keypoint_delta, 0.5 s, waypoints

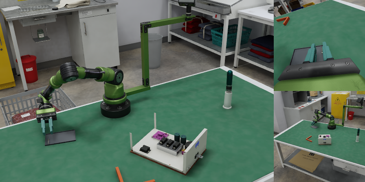R -471 853 1256, 22 43 -88, -97 0 -24, 24. Camera 905, -2 46 89, 100 4 0

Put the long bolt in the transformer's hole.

R500520502490499494489499498
